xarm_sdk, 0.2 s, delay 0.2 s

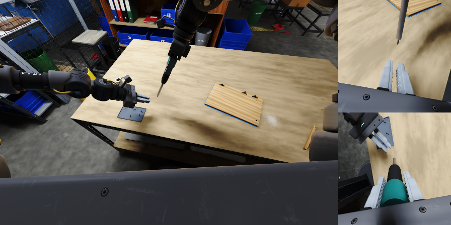R 538 -20 265, -10 36 -93, 96 -20 -18, 36. L 509 96 103, 20 -78 -60, -98 -19 -7, 9. Base. Camera 120 -2 570, 54 -3 -84, -5 -100 0
right.set_servo_cartesian([538.4, -20.3, 265.4, -168.9, -19.3, 74.7])
right.set_gripper_position(275)
left.set_servo_cartesian([509.3, 95.5, 102.6, -173.2, -53.0, -84.4])
left.set_gripper_position(73)
base.move(0.0, 0.0, 0.0)

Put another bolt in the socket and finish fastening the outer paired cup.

right.set_servo_cartesian([546.3, -106.8, 263.7, -166.0, -12.7, 56.9])
right.set_gripper_position(0)
left.set_servo_cartesian([496.5, 127.4, 80.3, -164.0, -21.6, -116.4])
left.set_gripper_position(75)
